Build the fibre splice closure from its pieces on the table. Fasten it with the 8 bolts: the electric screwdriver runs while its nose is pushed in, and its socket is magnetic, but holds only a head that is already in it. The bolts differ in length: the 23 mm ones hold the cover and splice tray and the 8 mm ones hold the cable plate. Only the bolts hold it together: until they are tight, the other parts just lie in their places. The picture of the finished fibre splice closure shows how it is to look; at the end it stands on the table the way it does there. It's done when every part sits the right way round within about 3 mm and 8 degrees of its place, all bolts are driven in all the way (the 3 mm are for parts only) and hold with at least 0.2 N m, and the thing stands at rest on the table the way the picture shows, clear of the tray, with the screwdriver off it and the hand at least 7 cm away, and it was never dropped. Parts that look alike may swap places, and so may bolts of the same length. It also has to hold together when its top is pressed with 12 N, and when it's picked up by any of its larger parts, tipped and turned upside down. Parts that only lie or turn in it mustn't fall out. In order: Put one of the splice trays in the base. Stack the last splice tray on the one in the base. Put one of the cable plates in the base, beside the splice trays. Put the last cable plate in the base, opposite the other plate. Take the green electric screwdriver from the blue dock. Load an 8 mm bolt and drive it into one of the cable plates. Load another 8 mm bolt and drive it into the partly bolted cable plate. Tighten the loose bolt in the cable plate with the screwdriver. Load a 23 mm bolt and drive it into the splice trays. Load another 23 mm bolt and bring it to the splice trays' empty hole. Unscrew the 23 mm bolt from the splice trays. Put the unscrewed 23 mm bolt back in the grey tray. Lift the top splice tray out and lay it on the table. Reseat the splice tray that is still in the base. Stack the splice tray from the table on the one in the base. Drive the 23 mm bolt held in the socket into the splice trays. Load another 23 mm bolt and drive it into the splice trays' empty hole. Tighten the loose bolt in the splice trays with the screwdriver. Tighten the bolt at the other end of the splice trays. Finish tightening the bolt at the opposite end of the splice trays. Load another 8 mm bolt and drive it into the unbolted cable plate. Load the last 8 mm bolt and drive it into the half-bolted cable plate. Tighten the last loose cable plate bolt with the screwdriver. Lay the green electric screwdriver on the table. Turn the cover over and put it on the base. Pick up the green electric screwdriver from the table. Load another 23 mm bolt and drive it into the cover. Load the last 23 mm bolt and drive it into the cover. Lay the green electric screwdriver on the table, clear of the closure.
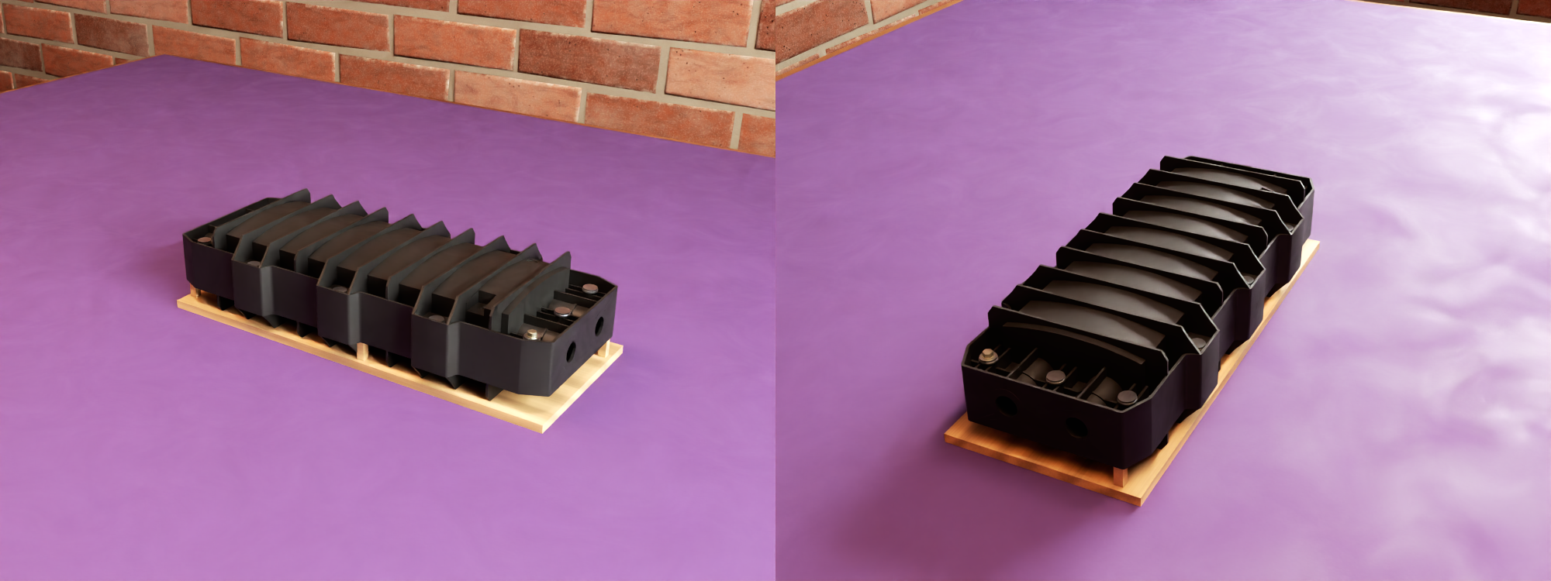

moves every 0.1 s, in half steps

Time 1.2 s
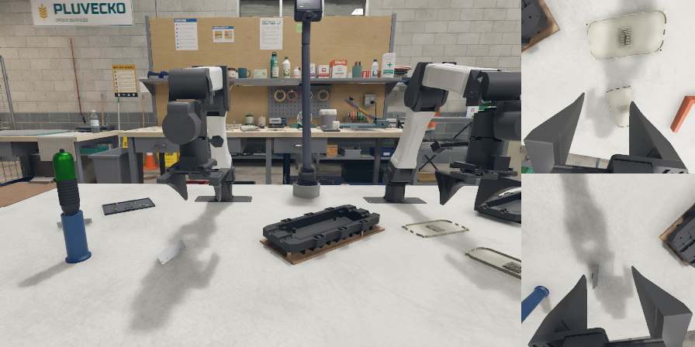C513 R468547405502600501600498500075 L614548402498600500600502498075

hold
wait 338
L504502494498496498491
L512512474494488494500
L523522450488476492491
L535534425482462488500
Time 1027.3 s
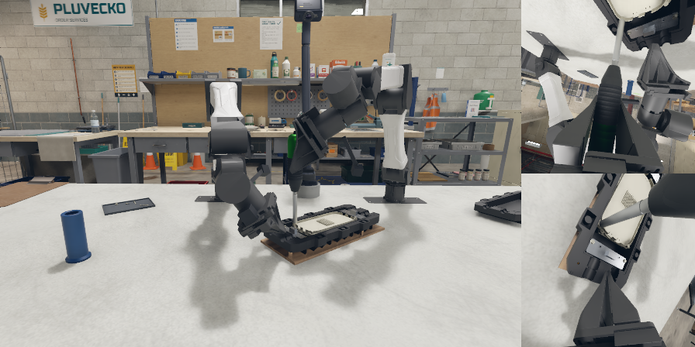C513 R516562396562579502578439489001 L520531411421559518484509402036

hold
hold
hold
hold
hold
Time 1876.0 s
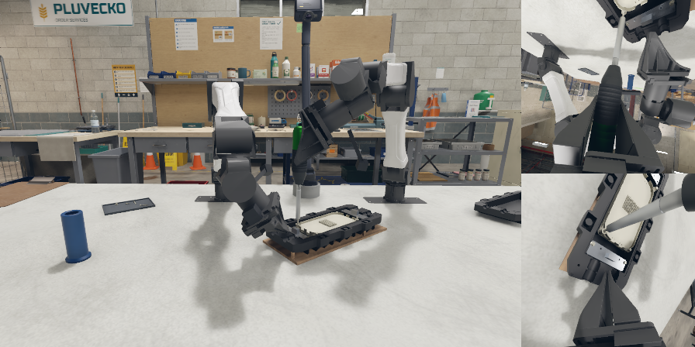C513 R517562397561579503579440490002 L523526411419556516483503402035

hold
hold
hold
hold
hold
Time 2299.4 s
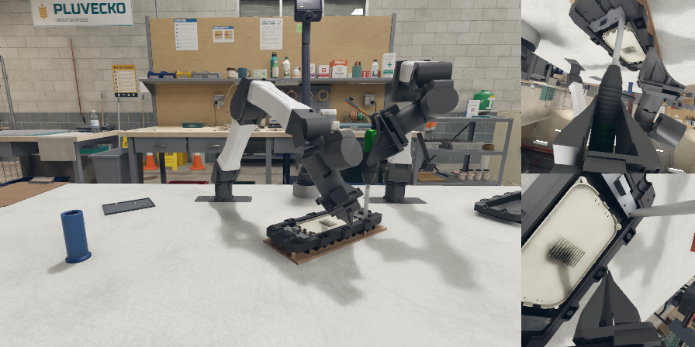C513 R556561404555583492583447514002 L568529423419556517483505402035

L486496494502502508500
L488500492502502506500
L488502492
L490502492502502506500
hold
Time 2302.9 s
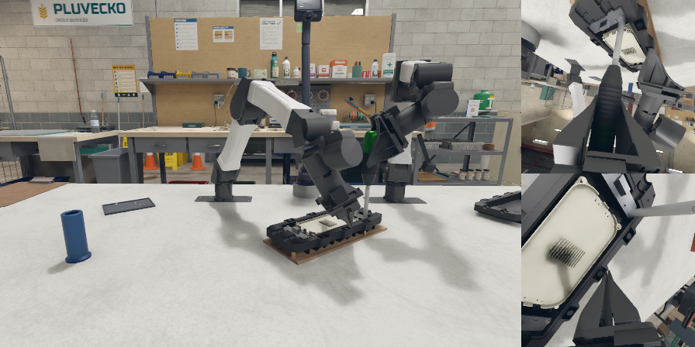C513 R556561404555583492583447514002 L568530422419556518483506402035

hold
hold
hold
hold
hold
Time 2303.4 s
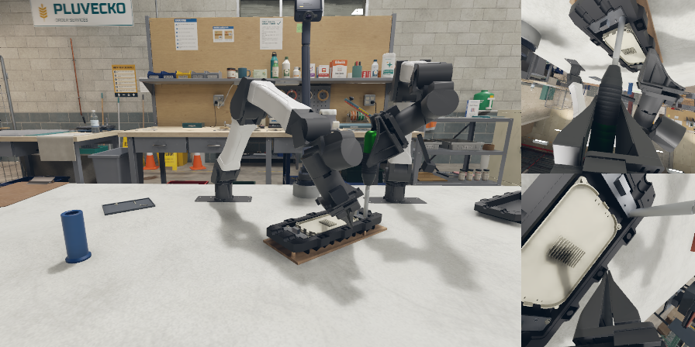C513 R556561404555583492583447514002 L568530422419556518483506402035

hold
hold
hold
hold
hold
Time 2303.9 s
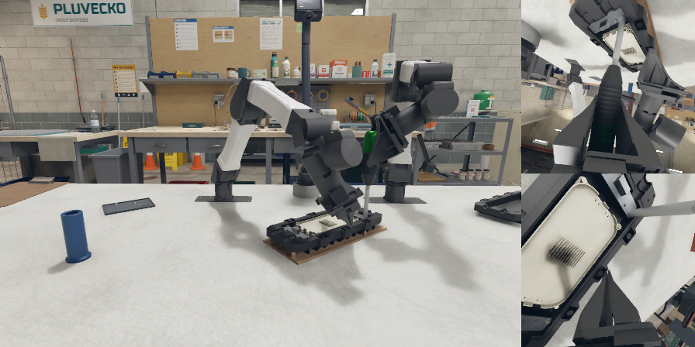C513 R556561404555583492583447514002 L568529422419556518483506402035

hold
hold
hold
hold
hold
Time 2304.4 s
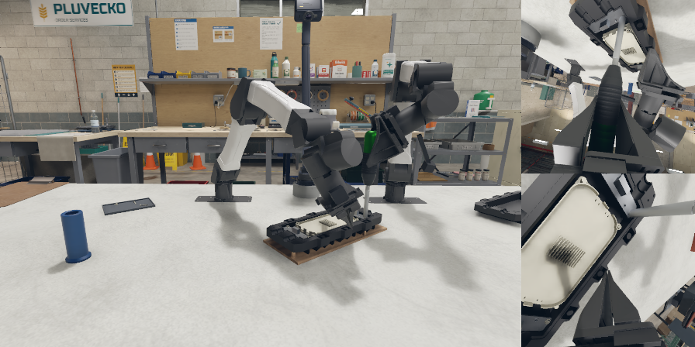C513 R556561404555583492583447514002 L568529422419556518483506402035

hold
hold
hold
hold
hold
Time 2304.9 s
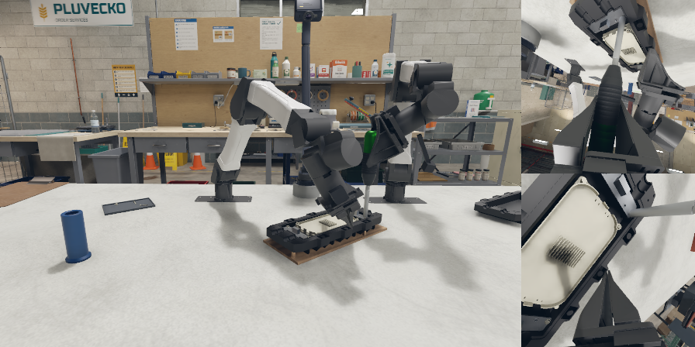C513 R556561404555583492583447514002 L568529422419556518483506402035

L490494494498502506500
L490472500492502510500
L488454504486502514500
L488450502480504516500
L486450500478506516500
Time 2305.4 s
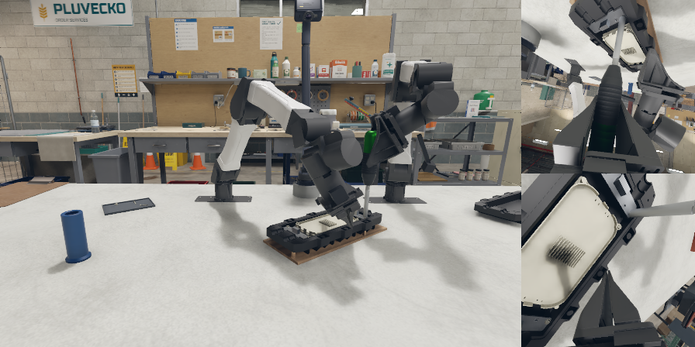C513 R556561404555583492583447514002 L568529422419556517483506402035

L486452500480504516500
L486460498486504514500
L486480494494502510500
L486496490502502508500
L486502490504502506500
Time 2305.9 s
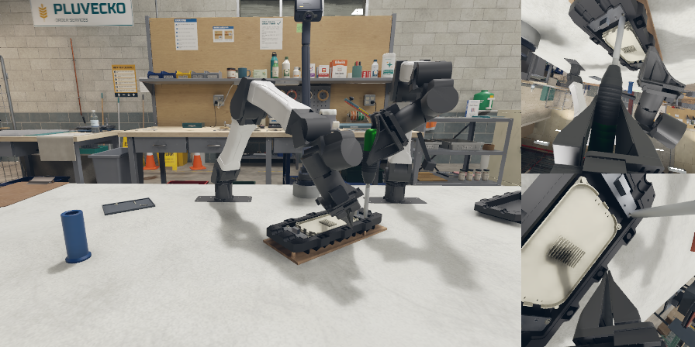C513 R556561404555583492583447514002 L568528423419556517483504402035

L486506490
L488506492502502504500
L490508492
hold
hold
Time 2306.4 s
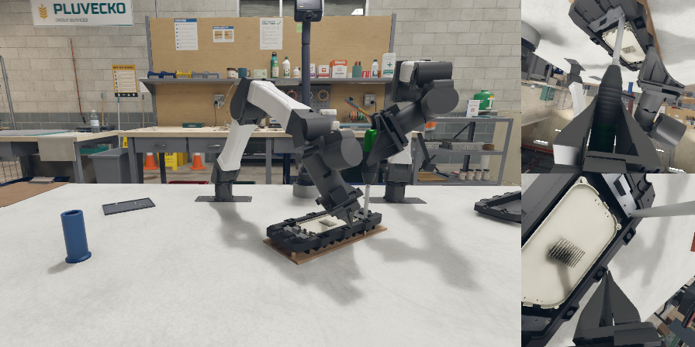C513 R556561404555583492583447514002 L568529423419556517483505402035

hold
hold
hold
hold
hold
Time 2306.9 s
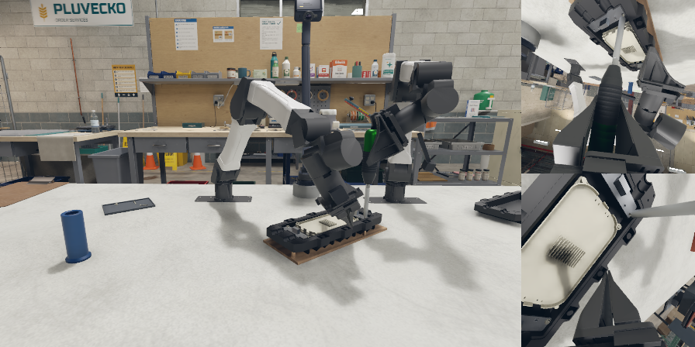C513 R556561404555583492583447514002 L568529423419556517483505402035

hold
hold
hold
hold
hold
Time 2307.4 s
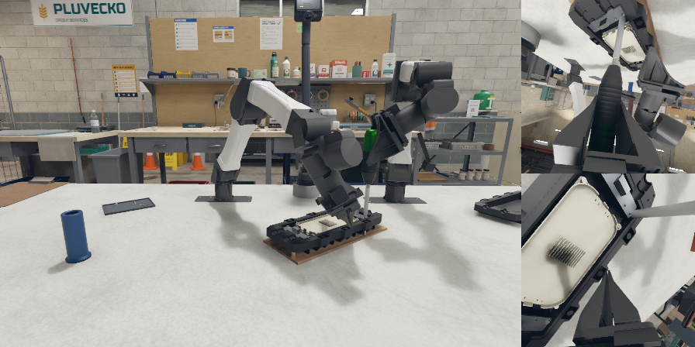C513 R556561404555583492583447514002 L568529423419556517483505402035

hold
hold
hold
hold
hold
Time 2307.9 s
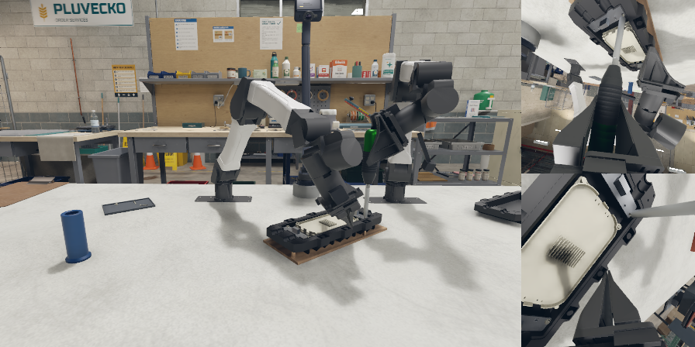C513 R556561404555583492583447514002 L568529423419556517483505402035

hold
hold
hold
hold
hold
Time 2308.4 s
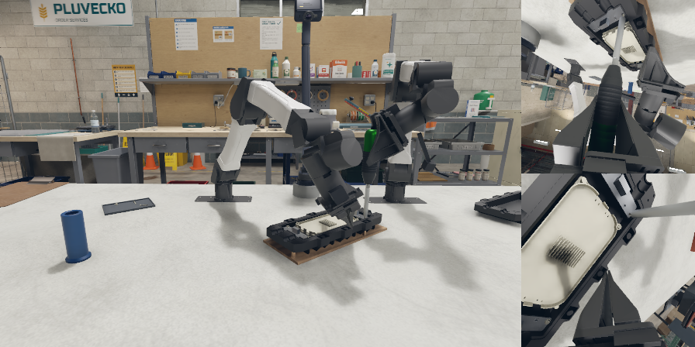C513 R556561404555583492583447514002 L568529423419556517483505402035

hold
hold
hold
hold
hold
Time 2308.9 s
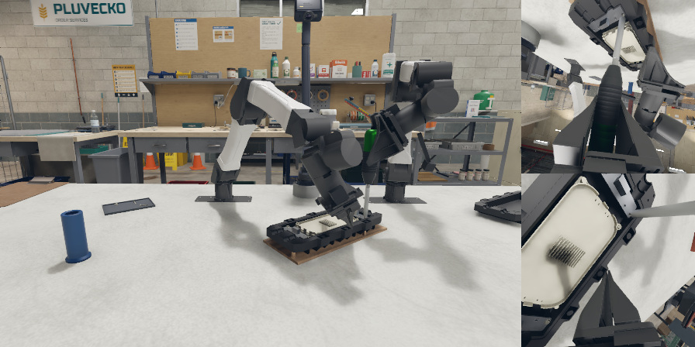C513 R556561404555583492583447514002 L568529423419556517483505402035

hold
hold
hold
hold
hold
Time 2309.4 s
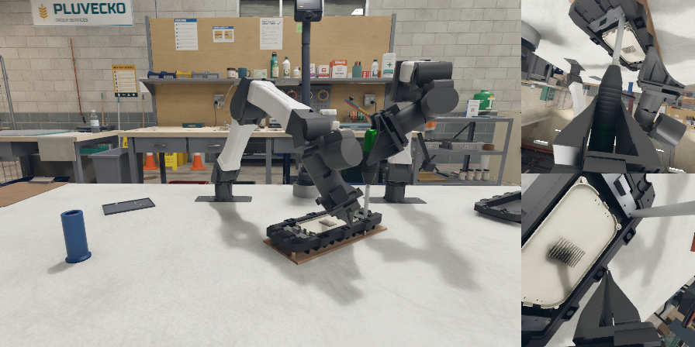C513 R556561404555583492583447514002 L568529423419556517483505402035

hold
hold
hold
hold
hold
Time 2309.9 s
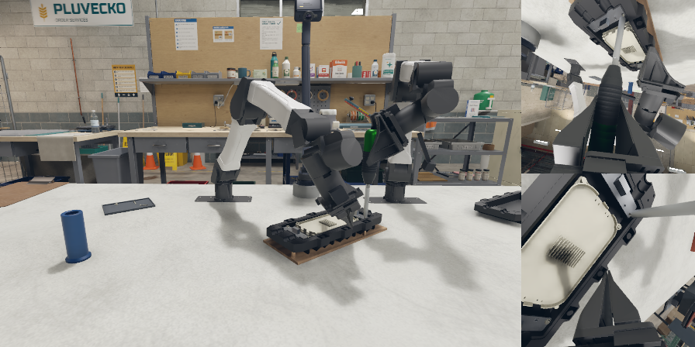C513 R556561404555583492583447514002 L568529423419556517483505402035

hold
hold
hold
hold
hold
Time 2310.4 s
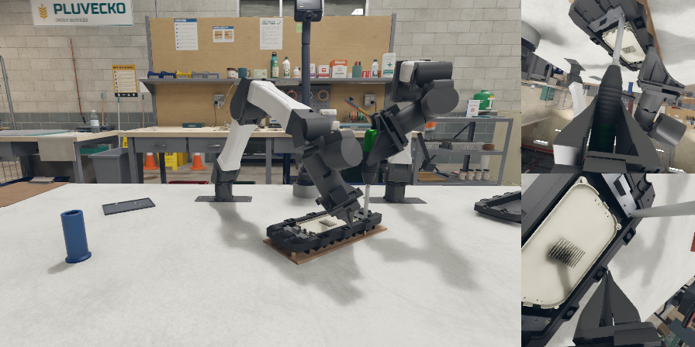C513 R556561404555583492583447514002 L568529423419556517483505402035

hold
hold
hold
hold
hold
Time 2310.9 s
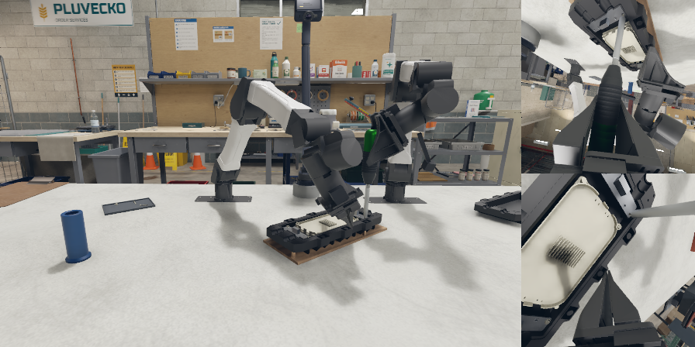C513 R556561404555583492583447514002 L568529423419556517483505402035

hold
hold
hold
hold
hold
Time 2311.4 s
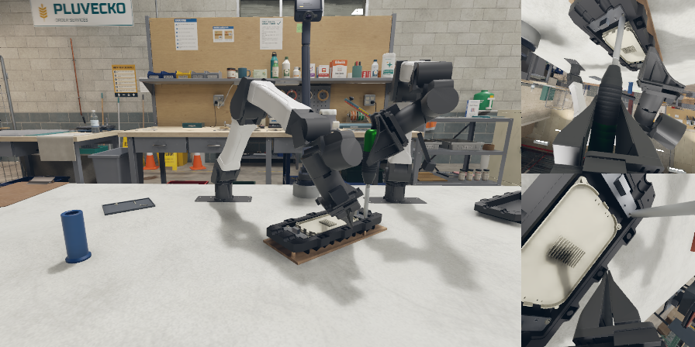C513 R556561404555583492583447514002 L568529423419556517483505402035

hold
hold
hold
hold
hold
